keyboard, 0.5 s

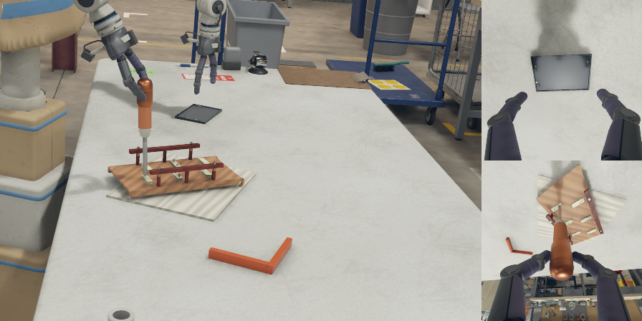R -166 505 1675, 51 86 -4, 12 -3 99, 29, tips 0 -24 145, 0 22 146. L -45 641 2262, 0 100 0, 32 0 95, 114, tips 0 66 146, 0 -65 147. Base. Camera 739, 3 36 93, 100 -9 0

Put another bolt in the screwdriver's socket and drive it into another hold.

R> f5 x15
